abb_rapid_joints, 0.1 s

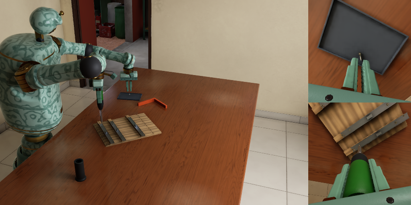R joints 120 26 -106 125 125 -89 122, 374 -74 183, 1 0 -100, 0 -100 0, 34. L joints 68 53 -65 87 104 -104 151, 534 355 39, 0 0 -100, -100 2 0, 8. Torso joints 261. Base. Camera 504 -1623 937, 9 89 -45, 100 -10 1
T_ROB_R: MoveAbsJ [119.6,26.0,-105.9,125.0,124.9,-88.8,121.8], vmax, fine, tool0;
T_ROB_R: g_MoveTo 33.6;
T_ROB_L: MoveAbsJ [68.0,53.1,-65.4,86.7,103.9,-104.2,151.5], vmax, fine, tool0;
T_ROB_L: g_MoveTo 8.4;
Set_torso [260.7];
Set_base [0.0,0.0,0.0];

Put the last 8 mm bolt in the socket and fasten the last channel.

T_ROB_R: MoveAbsJ [119.7,26.0,-105.9,125.0,125.1,-88.9,121.8], vmax, fine, tool0;
T_ROB_R: g_MoveTo 0.0;
T_ROB_L: MoveAbsJ [68.0,52.5,-65.5,86.3,103.7,-104.2,151.7], vmax, fine, tool0;
T_ROB_L: g_MoveTo 9.8;
